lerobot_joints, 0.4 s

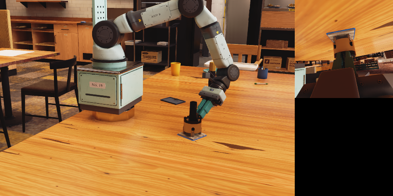R joints -12 64 4 92 -42 69 -18, 421 -53 80, -33 -68 -65, 90 -44 -1, 11. Camera 705 -1314 498, -36 89 -27, 93 38 1
{"j1.pos": -11.9, "j2.pos": 64.2, "j3.pos": 3.8, "j4.pos": 91.8, "j5.pos": -42.0, "j6.pos": 68.8, "j7.pos": -17.9, "grip.pos": 11}

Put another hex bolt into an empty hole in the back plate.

{"j1.pos": -12.0, "j2.pos": 64.1, "j3.pos": 3.8, "j4.pos": 92.1, "j5.pos": -42.3, "j6.pos": 68.5, "j7.pos": -17.9, "grip.pos": 27}
